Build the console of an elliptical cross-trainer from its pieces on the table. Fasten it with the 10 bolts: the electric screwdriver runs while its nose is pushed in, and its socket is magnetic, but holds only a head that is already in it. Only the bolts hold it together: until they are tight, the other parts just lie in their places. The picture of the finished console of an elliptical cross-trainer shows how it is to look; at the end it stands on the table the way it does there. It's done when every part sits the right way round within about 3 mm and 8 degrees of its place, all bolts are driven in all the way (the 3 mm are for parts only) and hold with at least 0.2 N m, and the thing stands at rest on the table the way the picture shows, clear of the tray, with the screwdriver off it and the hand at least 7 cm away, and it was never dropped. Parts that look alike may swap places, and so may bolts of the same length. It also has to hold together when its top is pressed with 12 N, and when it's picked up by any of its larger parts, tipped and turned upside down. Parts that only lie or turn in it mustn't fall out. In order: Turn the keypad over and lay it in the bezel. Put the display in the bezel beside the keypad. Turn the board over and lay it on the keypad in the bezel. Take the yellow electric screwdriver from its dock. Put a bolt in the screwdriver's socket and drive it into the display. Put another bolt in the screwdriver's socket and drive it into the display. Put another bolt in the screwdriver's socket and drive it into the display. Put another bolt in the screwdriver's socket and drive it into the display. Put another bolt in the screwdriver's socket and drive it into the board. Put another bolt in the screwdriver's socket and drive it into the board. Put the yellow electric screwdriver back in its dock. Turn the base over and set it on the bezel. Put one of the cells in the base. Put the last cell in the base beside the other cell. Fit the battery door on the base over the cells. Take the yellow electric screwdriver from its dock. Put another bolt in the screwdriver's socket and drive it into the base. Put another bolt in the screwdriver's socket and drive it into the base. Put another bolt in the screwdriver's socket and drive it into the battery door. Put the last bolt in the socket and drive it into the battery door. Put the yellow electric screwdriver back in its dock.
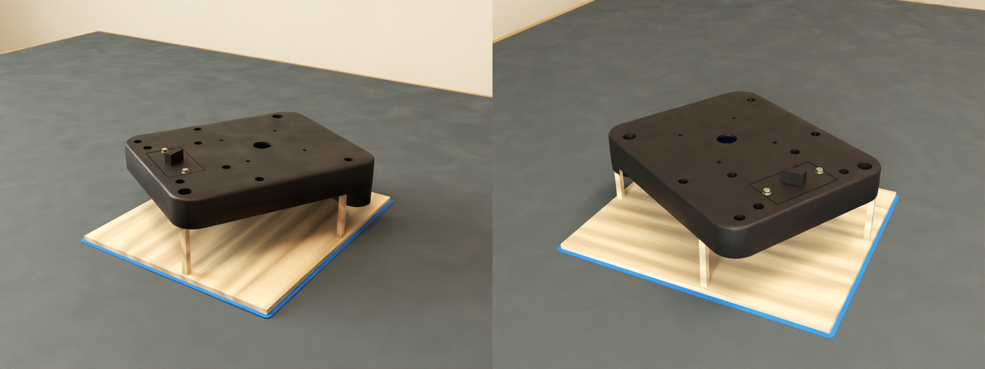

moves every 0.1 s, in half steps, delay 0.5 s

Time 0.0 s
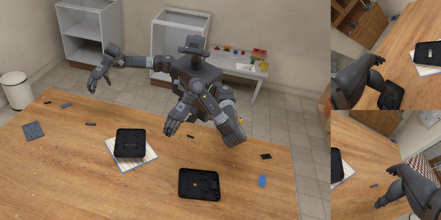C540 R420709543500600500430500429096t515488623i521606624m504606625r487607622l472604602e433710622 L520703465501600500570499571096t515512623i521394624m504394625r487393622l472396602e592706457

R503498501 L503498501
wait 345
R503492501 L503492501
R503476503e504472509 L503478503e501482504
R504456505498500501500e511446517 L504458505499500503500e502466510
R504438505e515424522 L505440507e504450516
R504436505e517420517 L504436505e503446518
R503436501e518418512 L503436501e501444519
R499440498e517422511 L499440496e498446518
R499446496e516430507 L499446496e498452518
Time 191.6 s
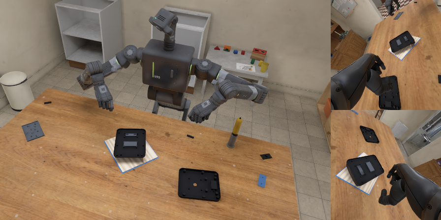C540 R430715513499600499559500419024t516520606i517574608m506543575r490540566l478539559e387720580 L551707481500600500597500524013t518473606i517433608m507456574r490460566l479461560e634689523

hold
hold
hold
hold
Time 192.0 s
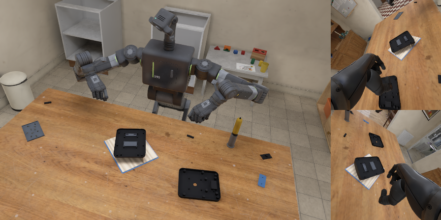C540 R423707518500600499569499427024t516520606i517574608m506543575r490540566l478539559e383712584 L551707481500600500597500524013t518473606i517433608m507456574r490460566l479461560e634690523

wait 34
B500505500
B500516500
B500531500
B499543500
B499553500
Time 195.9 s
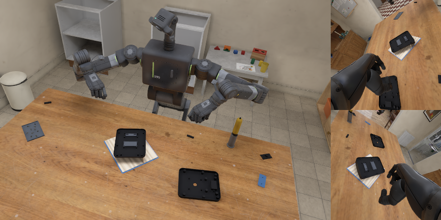C540 R422707519500600500569500428024t516520606i517574608m506543575r490540566l478539559e382712584 L551707481500600500597500524013t518473606i517433608m507456574r490460566l479461560e634690523

B499558500
B500560500
B500558501
B500553500
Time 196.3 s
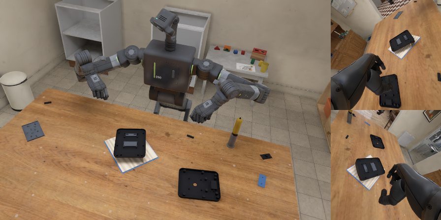C540 R429707517501600500569499428024t516520606i517574608m506543575r490540566l478539559e393712581 L558707479501600499597499524013t518473606i517433608m507456574r490460566l479461560e645689521

B499544500
B499532500
B500519501
hold
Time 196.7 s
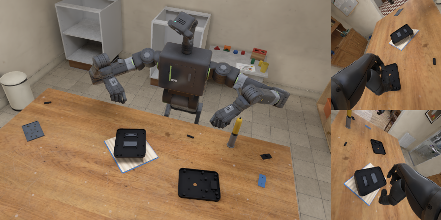C540 R454706510500600500569500428024t516520606i517574608m506543575r490540566l478539559e416712575 L583707472500600500597500524013t518473606i517433608m507456574r490460566l479461560e668690514

hold
hold
hold
hold
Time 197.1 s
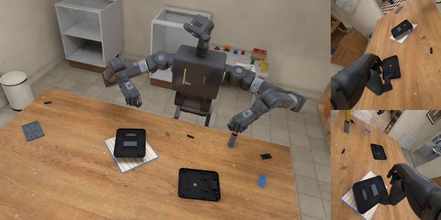C540 R471706505500600500569500428024t516520606i517574608m506543575r490540566l478539559e430712571 L600707467500600500597500524013t518473606i517433608m507456574r490460566l479461560e682690509

hold
hold
hold
hold
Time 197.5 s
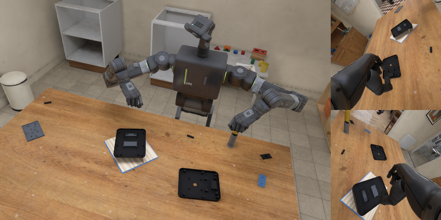C540 R469707505501600500569499428024t516520606i517574608m506543575r490540566l478539559e430712571 L598707468501600500597499524013t518473606i517433608m507456574r490460566l479461560e682690510

hold
hold
hold
E506500
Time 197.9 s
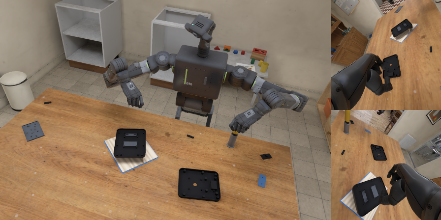C540 R470707505500600500569500428024t516520606i517574608m506543575r490540566l478539559e430712570 L600707467500600500597500524013t518473606i517433608m507456574r490460566l479461560e682690510

E526500
E557500
E592500
E621501
E639501
E644501
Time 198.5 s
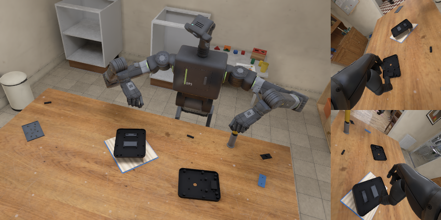C540 R470707505500600500569500428024t516520606i517574608m506543575r490540566l478539559e430712570 L599707467500600500597500524013t518473606i517433608m507456574r490460566l479461560e682690510

E635501
E613501
E580501
hold
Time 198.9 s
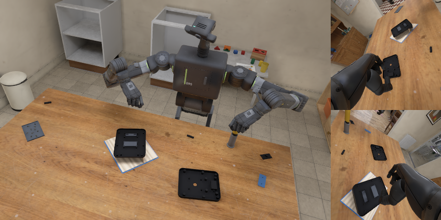C540 R470707505500600500569500428024t516520606i517574608m506543575r490540566l478539559e430712570 L599707467500600500597500524013t518473606i517433608m507456574r490460566l479461560e682690510

hold
hold
hold
hold
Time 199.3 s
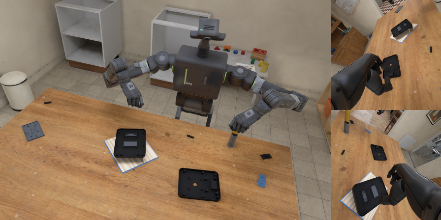C540 R470707505500600500569500428024t516520606i517574608m506543575r490540566l478539559e430712570 L599707467500600500597500524013t518473606i517433608m507456574r490460566l479461560e682690510

hold
hold
hold
hold
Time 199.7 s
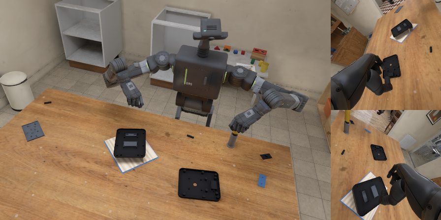C540 R470707505500600500569500428024t516520606i517574608m506543575r490540566l478539559e430712570 L599707467500600500597500524013t518473606i517433608m507456574r490460566l479461560e682690510

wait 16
Lt499502500i500498500
L507508491500504500500t499508502i499493500
L517520480500510498500t498510502i499490500
L529538464501518496500t498507500
L538552455501522496500t499503499
L549566448500526498500t500501499
L555574451500528498500
L556578457498530498500
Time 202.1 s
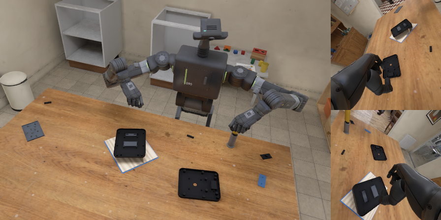C540 R470707505500600500569500428024t516520606i517574608m506543575r490540566l478539559e430712570 L601709466501600500598499521024t517480608i517427608m507456574r490460566l479461560e682690510

L558582461496528499500
L559586466496528501500
L563588470496526501500
L566586477496526501500
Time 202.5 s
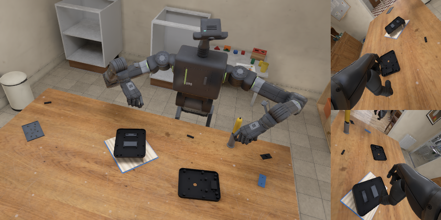C540 R470707505500600500569500428024t516520606i517574608m506543575r490540566l478539559e430712570 L610721456502600500600498505029t516483607i516423608m507456574r490460566l479461560e681693509

L569584481496526501500
L570582489496524501500
L571582498494524501500
L568578503494522503500e503510506
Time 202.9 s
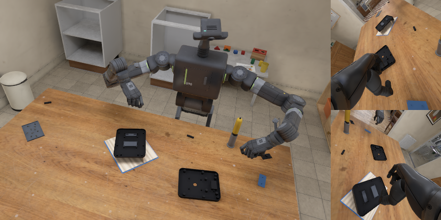C540 R470707505500600500569500428024t516520606i517574608m506543575r490540566l478539559e430712570 L621738449502600498599498486029t516483607i516423608m507456574r490460566l479461560e680698509

L564576505494520503500
L550568503494516501500
L534562503496512499500
L516550500498506500500
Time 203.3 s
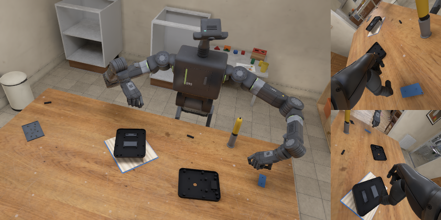C540 R470707505500600500569500428024t516520606i517574608m506543575r490540566l478539559e430712570 L635754447500600495596499470029t516483607i516423608m507456574r490460566l479461560e680702510

L504538499
L498522498
hold
hold
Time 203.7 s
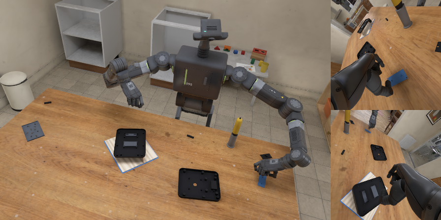C540 R470707505500600500569500428024t516520606i517574608m506543575r490540566l478539559e430712570 L645768447497600492592499460029t516483607i516423608m507456574r490460566l479461560e679704510

hold
L500496502
hold
hold
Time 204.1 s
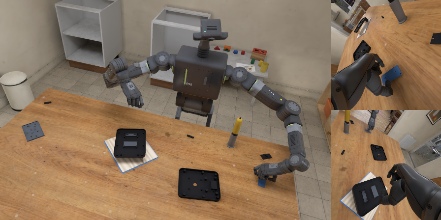C540 R470707505500600500569500428024t516520606i517574608m506543575r490540566l478539559e430712570 L646774446497600492591499459029t516483607i516423608m507456574r490460566l479461560e678707509

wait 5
L500500500
L498504500
L498508500
L498510500
L498510500
L498510500
L498510500
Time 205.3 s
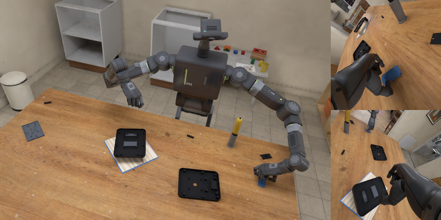C540 R470707505500600500569500428024t516520606i517574608m506543575r490540566l478539559e430712570 L646774446497600492591499459029t516483607i516423608m507456574r490460566l479461560e678707509

L498510500
L498512500
L500512500
L500512500
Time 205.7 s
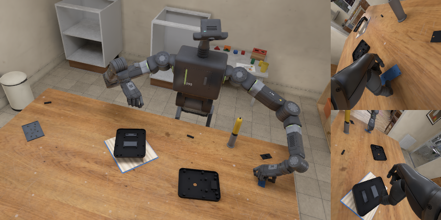C540 R470707505500600500569500428024t516520606i517574608m506543575r490540566l478539559e430712570 L646776446497600492591499459029t516483607i516423608m507456574r490460566l479461560e677708508

L500510500
L500510500
L500510498
L500498502
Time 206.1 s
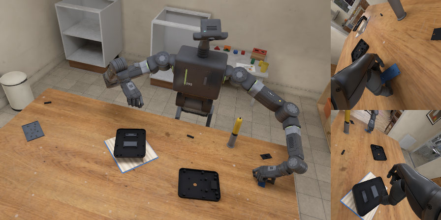C540 R470707505500600500569500428024t516520606i517574608m506543575r490540566l478539559e430712570 L646779446497600492591499459029t516483607i516423608m507456574r490460566l479461560e676710508

L500496500
hold
hold
hold
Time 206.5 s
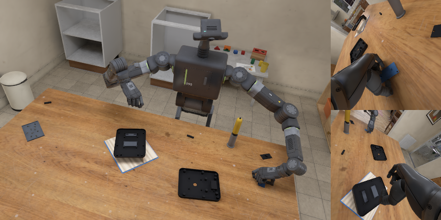C540 R470707505500600500569500428024t516520606i517574608m506543575r490540566l478539559e430712570 L646781446497600492591499459029t516483607i516423607m507456574r490460566l479461560e675711507

hold
hold
hold
Li499501500
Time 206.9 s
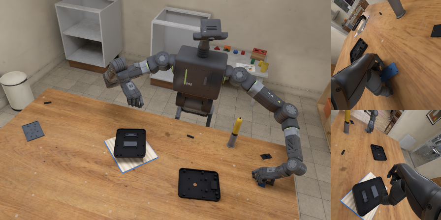C540 R470707505500600500569500428024t516520606i517574608m506543575r490540566l478539559e430712570 L646781446497600492591499459029t516483607i516423608m507456574r490460566l479461560e675711508

hold
L500494500
Lt501495500i501505500
hold
L498498502i501505500
Lt500497500i500505500
Li500505500
Li500505500
Lt500501499i500501499
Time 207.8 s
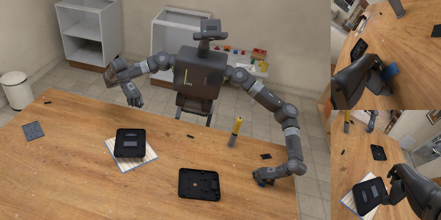C540 R470707505500600500569500428024t516520606i517574608m506543575r490540566l478539559e430712570 L646780445497600492591499459023t517480607i517427608m507456574r490460566l479461560e676710507

Lt500499499i501503498m500500497r500500497l500500498
Ll500500497
Lt500496499i500504499m500500497r500500497
L500494500m500500497r500500497l501500497
L500488500t500498499m500500497r500500497
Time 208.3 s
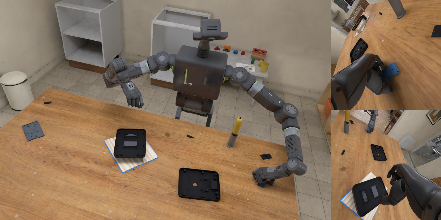C540 R470707505500600500569500428024t516520606i517574608m506543575r490540566l478539559e430712570 L645780446497600492591499459019t516478607i517432608m507456574r490460566l479461560e676710508

L500480500m500500497r500500497l500499498
L500472502m500500497r500499498
L500464502i501505499l500499499
L500458502r500499499l500499499
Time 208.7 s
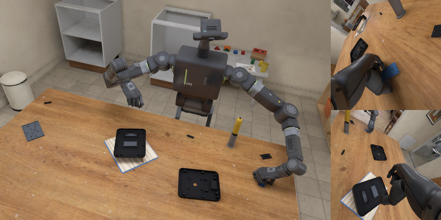C540 R470707505500600500569500428024t516520606i517574608m506543575r490540566l478539559e430712570 L646780446497600492591499459018t517477606i517432607m507456571r490460563l479461557e676710508

L500460502r499499499l500499499
L500466502
L498478500
L498488500
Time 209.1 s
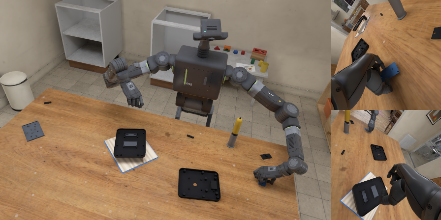C540 R470707505500600500569500428024t516520606i517574608m506543575r490540566l478539559e430712570 L646777445497600492591499459018t517477606i517432608m507456567r490459559l479460554e677708508

hold
hold
hold
hold
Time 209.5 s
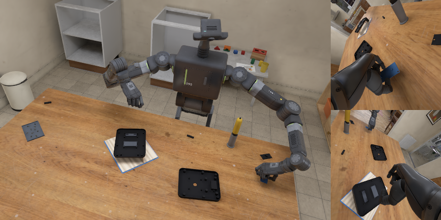C540 R470707505500600500569500428024t516520606i517574608m506543575r490540566l478539559e430712570 L646770446497600491591499459018t517477606i517432608m507456566r490458559l478459553e678706509

hold
hold
hold
Lt501498500
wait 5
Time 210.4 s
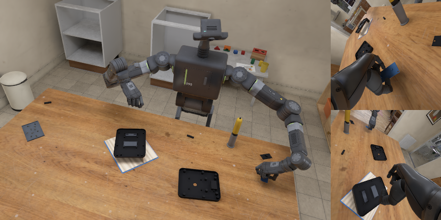C540 R470707505500600500569500428024t516520606i517574608m506543575r490540566l478539559e430712570 L646769445497600492591499459018t517477606i517432608m507456566r490458559l478459553e678706509

Lt499498498
hold
hold
Lt500498499
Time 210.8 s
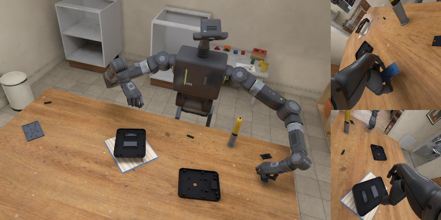C540 R470707505500600500569500428024t516520606i517574608m506543575r490540566l478539559e430712570 L646769445497600492591499459018t518477607i517433608m507456566r490458559l478459553e678706509

hold
hold
hold
hold
hold
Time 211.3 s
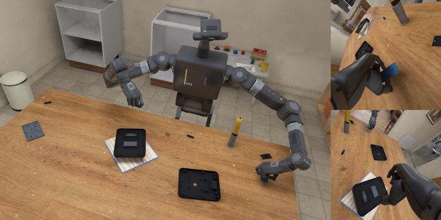C540 R470707505500600500569500428024t516520606i517574608m506543575r490540566l478539559e430712570 L646769445497600492591499459018t517477607i517432608m507456566r490458559l478459553e678706509

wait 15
Rt500500501i499501501
Rt501497506i499506508
Rt502487515i498517516
Rt500476516i499526514
Rt499474509
Rt500482502
Rt498492499i501505499
Rt498496499
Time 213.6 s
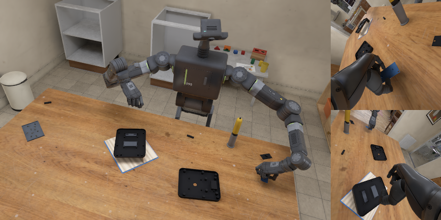C540 R470707505500600500569500428028t517518611i515578614m506543575r490540566l478539559e430712570 L646769445497600492591499459018t517477607i517432608m507456566r490458559l478459553e678706509

hold
hold
hold
hold
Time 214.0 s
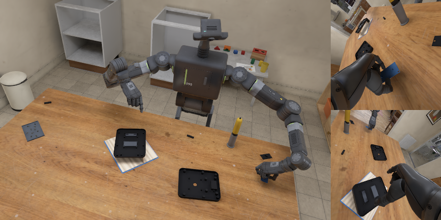C540 R470707505500600500569500428068t517490624i515602625m506543575r490540566l478539559e430712570 L646769445497600492591499459018t517477607i517432608m507456566r490458559l478459553e678706509

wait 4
R504500499502500498500t500505501i500495501 L494494503498502500500
R511500495509498495500e500492486 L485488510496506497500
R521502491517498490500t500505501i500498500e502486474 L470480516495512493500
R530506486526498487500t500509502i500497501m500500499e503480464 L459472523495516491500
R537510481533496482500t500515503i500492502m500500497r500500497l501501498e506480456 L446464525493520489500
R541510479535496481500t500518502i500488502e509482451 L439460530493524489500
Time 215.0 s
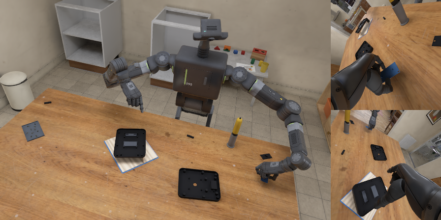C540 R471707505501600500569500428070t515489623i515603625m506543575r490540566l478539559e430712570 L646769446497600491591499459018t517477607i517432608m507456566r490458559l478459553e678706509

R543510480537496481500m500500497r500500497l501501497e510484453 L433458531491526489500
R543510480537498481500t500506500m500500497r500500497 L431456535489526488500
R541510479537498481500t500483498i500514497m500500503r500500502l500499503 L431456533489526488500
R541510477535496481500t500482498r500499503l500499503e521500450 L431456535489526488500
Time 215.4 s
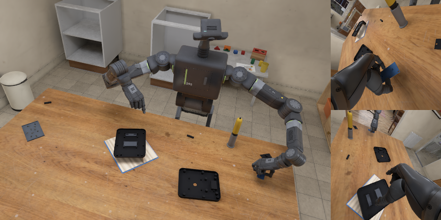C540 R476708503508598516571506430054t515500626i516594627m506543573r490540565l478539559e431709563 L638764449501599488586493450018t517477607i517432608m507456566r490458559l478459553e680704510

R543510478537496479500r500500502e520494454 L429456535489528488500
R543510480535496481500r500500502l500500501 L430456537487526490500
R545510482537496481500 L430456537487526490500
R545514482537496481500 L430456537487526492500
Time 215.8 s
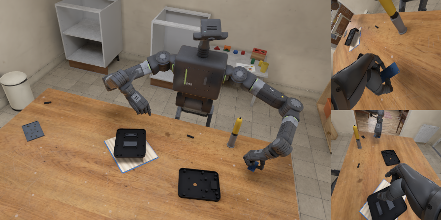C540 R485710499520589540573513433043t515507627i516588628m506543571r490540562l479540557e434708553 L626756455507598480576482437018t517477607i517432608m507456566r490458559l478459553e679702509

R545514480537498481500 L431456535487528492500
R547514482535498481500 L433456535487528492500e463500459
R547512484537496481500 L430456539487528492500
R547512484537496481500 L432456541485526494500
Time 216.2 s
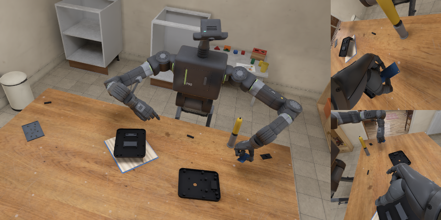C540 R494711495529574561578519440063t515494625i516599626m506543574r490540566l479539559e439708544 L612748461509595471562471427018t517477607i517432608m507456566r490458559l478459553e676703504

R545512484537496481500 L432456541484526496500
R547514484535496481500 L432456539484526496500
R546516486537496481500 L430456537484526496500e436482451
R546516486537496479500 L429456533484526496500e436466451
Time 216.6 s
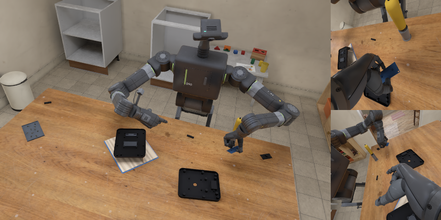C540 R503713492536552578582523447063t515494625i516599626m506543574r490540566l479539559e447713536 L599740467508592461545462420018t517477607i517432608m507456566r490458559l478459553e669703497

R546514486537498479500 L429458533484526498500e437454455
R548514486537498481500 L431458535484528498500e437450459
R548512486537496481500 L432458537484528500500e436446463
R548512486537496481500 L435460535486526500500e434442467
